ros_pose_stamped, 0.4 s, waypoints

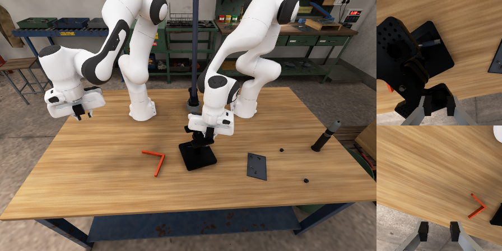R 398 -522 279, 0 -1 -100, -42 91 -1, 32. L 454 33 189, 1 0 -100, 25 97 0, 21. Camera 991 -105 770, -72 5 -69, 6 100 1
right_pose: {position: {x: 0.3985, y: -0.5216, z: 0.2793}, orientation: {x: -0.216, y: 0.976, z: -0.003, w: 0.000}}
right_gripper: {position: 0.0320}
left_pose: {position: {x: 0.4543, y: 0.0335, z: 0.1887}, orientation: {x: 0.128, y: 0.992, z: -0.001, w: 0.004}}
left_gripper: {position: 0.0209}

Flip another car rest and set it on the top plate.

right_pose: {position: {x: 0.3984, y: -0.5217, z: 0.2792}, orientation: {x: -0.216, y: 0.976, z: -0.004, w: 0.001}}
left_pose: {position: {x: 0.4539, y: 0.0337, z: 0.1900}, orientation: {x: 0.128, y: 0.992, z: 0.000, w: 0.003}}
left_gripper: {position: 0.0279}
